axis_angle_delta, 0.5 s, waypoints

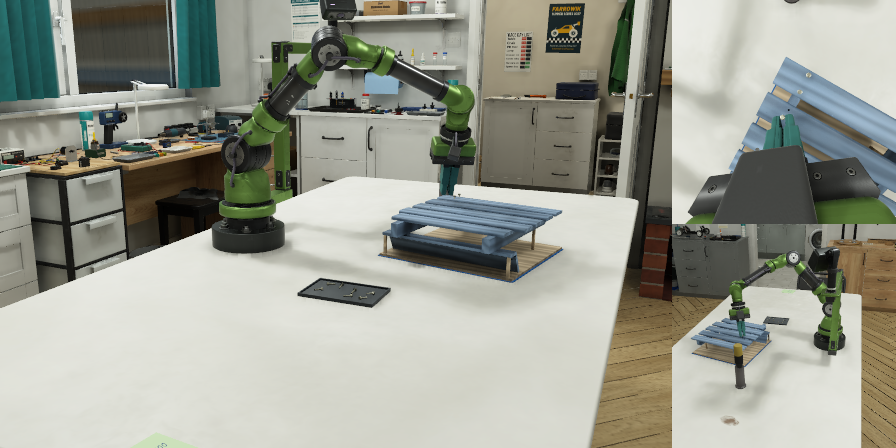R 408 228 127, -18 25 -95, 88 47 -4, 6. Camera 847 -1303 430, -42 88 -24, 90 43 0

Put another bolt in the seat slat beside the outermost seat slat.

position: 0.3 0.9 -1.3; rotation: 0.75 -0.45 0.49 2.1; gripper: 0.0
